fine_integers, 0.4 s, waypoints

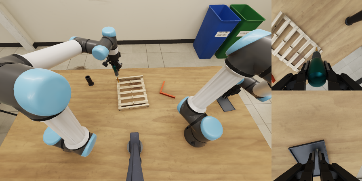R 350 -750 30, -21 3 -98, -11 -99 -1, 8. L 530 130 198, -1 1 -100, 64 77 0, 37. Camera -91 -2 850, 53 -2 -85, -3 -100 0
34979,-75028,3001,-31023,1634,3323,819,53010,12973,19837,-10645,-29395,-134,3655

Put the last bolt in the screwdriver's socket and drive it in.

34977,-75029,2995,-31022,1636,3324,910,53004,12975,19575,-10646,-29399,-143,2727
